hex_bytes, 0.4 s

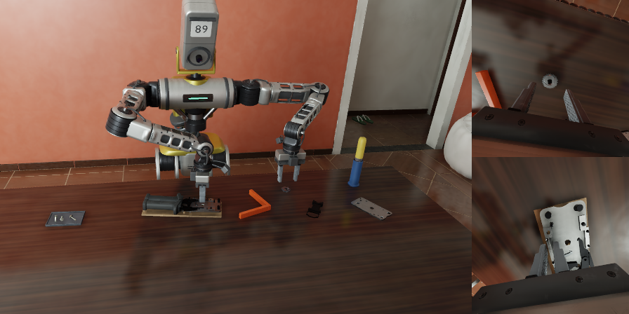R -86 790 1263, 0 100 -1, 3 -1 -100, 13. L 246 768 1400, 0 100 0, 97 0 23, 56. Base. Camera 823, 2 44 90, 100 -5 0

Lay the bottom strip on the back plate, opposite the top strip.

80680473F800800800E128028007F38007FE61A7E0800800800
